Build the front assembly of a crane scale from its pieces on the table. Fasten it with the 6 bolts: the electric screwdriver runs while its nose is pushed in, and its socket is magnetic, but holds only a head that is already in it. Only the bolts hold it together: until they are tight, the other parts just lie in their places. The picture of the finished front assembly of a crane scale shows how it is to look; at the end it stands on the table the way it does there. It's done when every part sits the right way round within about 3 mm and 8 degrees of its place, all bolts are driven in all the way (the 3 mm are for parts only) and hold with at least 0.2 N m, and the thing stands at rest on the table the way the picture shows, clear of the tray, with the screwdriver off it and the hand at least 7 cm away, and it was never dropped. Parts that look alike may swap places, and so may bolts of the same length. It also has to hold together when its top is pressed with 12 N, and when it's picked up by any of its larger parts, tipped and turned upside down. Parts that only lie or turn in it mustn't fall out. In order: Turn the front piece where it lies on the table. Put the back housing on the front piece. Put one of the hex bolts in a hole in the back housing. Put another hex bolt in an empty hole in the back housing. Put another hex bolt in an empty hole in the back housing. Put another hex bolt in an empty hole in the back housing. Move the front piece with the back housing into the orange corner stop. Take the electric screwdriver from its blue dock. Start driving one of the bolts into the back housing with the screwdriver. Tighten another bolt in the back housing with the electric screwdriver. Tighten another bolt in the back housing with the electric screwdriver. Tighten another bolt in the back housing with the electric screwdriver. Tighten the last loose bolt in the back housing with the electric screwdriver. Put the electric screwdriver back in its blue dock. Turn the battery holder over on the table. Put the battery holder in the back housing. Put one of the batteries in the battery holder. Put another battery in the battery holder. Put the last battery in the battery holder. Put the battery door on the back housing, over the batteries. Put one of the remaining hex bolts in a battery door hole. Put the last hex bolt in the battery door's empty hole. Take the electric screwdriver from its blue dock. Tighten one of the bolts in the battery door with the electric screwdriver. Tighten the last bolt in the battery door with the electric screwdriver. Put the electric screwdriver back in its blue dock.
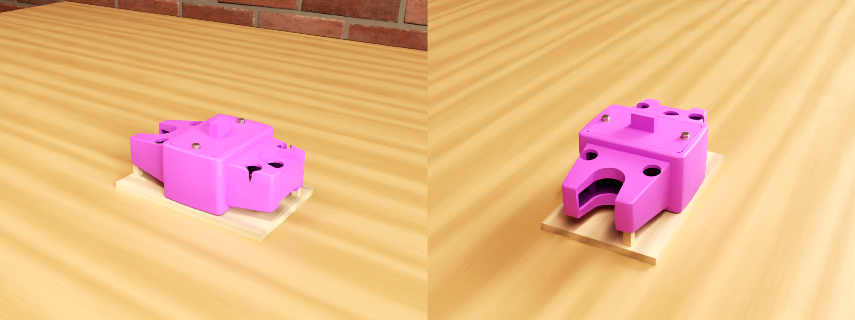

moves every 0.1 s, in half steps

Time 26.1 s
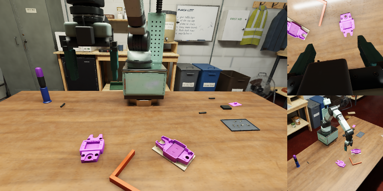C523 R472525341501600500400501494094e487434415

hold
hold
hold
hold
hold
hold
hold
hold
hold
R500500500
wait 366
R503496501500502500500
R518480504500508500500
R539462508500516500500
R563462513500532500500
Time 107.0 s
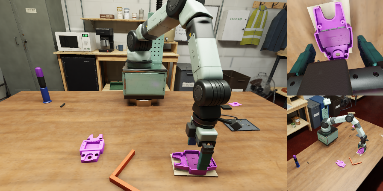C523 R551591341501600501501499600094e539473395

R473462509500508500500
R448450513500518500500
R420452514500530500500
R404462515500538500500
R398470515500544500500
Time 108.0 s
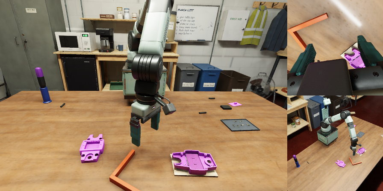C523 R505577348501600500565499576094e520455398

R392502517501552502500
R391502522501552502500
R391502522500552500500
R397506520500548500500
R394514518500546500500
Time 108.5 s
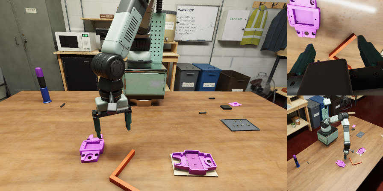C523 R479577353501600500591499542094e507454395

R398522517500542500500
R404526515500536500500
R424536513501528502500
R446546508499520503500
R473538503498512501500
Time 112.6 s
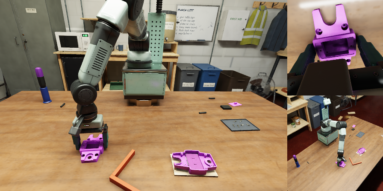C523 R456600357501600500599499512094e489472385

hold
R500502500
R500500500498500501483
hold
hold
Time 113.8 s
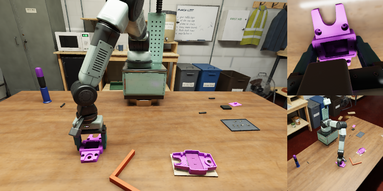C523 R456600357500600500599500512084e489472385

hold
hold
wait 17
R510484499
R524460496e521466512
R549448490500492500500
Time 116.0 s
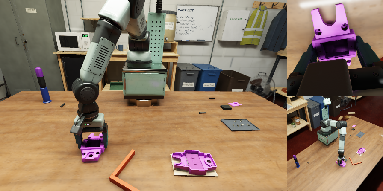C523 R458597357500600500599500512084e491469387

R574452482500482500500
R589458481500472500500
R594462483500464500500
R592472486502460499500
R601480485502454499500
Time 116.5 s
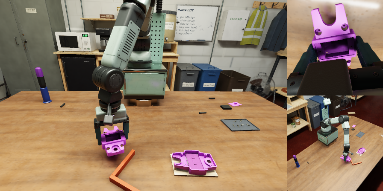C523 R478587353500600499594500534084e507460391

R597484482500452500500
R597486480500450500500
R596486478499448498500
R595486481499448498500
R597490482500448500500
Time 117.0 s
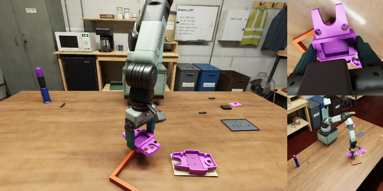C523 R506582348501600500566499575084e519458395

R604494482500448500500
R602500485499450498500
R598504484499452498500
R595510483500452500500
R594516483500456500500
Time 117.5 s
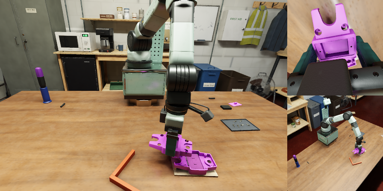C523 R530582344501600500530499595084e531462397

R581520483499464498500
R569522485499472498500
R551530489499478498500
R536536494500486500500
R518528496
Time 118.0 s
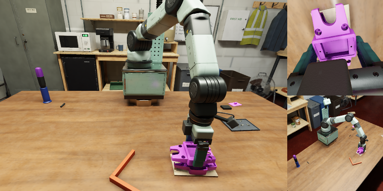C523 R549590340501600501502499600084e538472395

hold
hold
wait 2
R500500500
R500500500500498500500
hold
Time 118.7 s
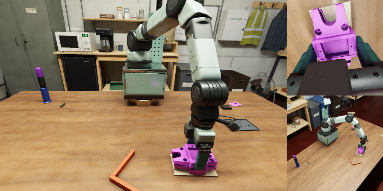C523 R550591340501600501501499600084e539473395

hold
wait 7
R503500501
R504504501
R509506501
R509506501
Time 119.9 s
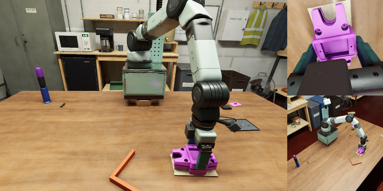C523 R551592340501600501501499600084e539474395

R506502500
hold
R500500500
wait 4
R498500501
hold
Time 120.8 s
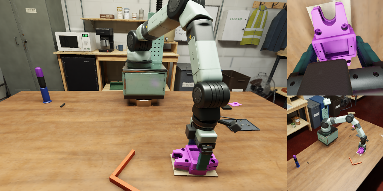C523 R551592340501600501501499600084e539474395

hold
hold
hold
hold
hold
hold
R498500501
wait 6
R500502500
R501504502
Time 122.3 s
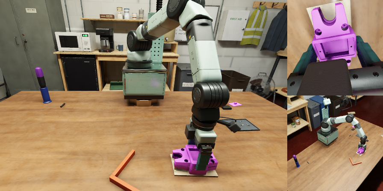C523 R551593340501600501501499600084e539474395

R503504501
R503504501
R500504500
R500506500
R500500500
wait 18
R497498499
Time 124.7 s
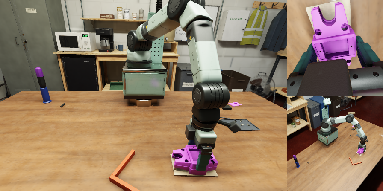C523 R551593341501600500501500600084e540475395

R497496497
hold
hold
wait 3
R500502500
R500504500
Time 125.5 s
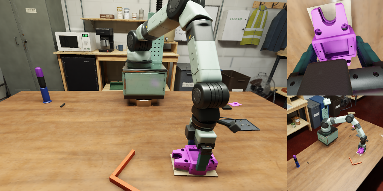C523 R551593340501600500501499600084e539474395

R502506499
R500506500
R500500500
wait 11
R500500500500500500514
hold
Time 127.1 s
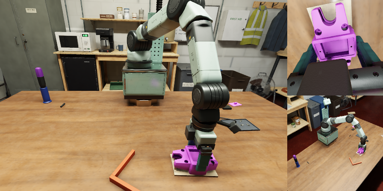C523 R551593340501600500501500600084e539475395

hold
hold
R500498500
R501494502
R501480502
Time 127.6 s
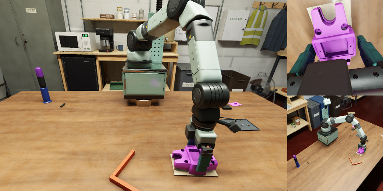C523 R551592340501600501501499600094e539474395

R501444502
R501418502
R501438502
hold
hold
hold
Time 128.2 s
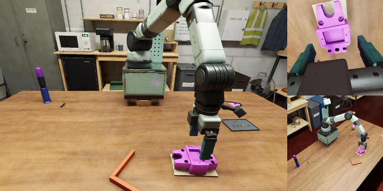C523 R551580341501600500500500600094e539465399

hold
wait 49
R503496501
R514476510500498500500
R529456524500496500500
R554452541500490500500
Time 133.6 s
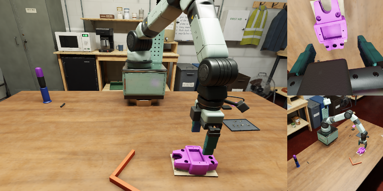C523 R554575343502600500499500600094e540462402

R570460552500486500500
R582470563500482500500
R579480564500480500500
R584488567500478500500
R584492567500478500500
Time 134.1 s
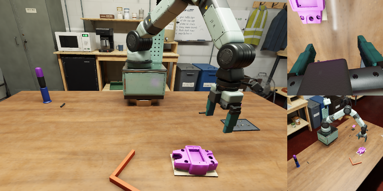C523 R574568359502600500483500598094e548455414

R582498563501478502500
R579500558501476502500
R579502560500476500500
R582506563500476500500
R580508564500476500500
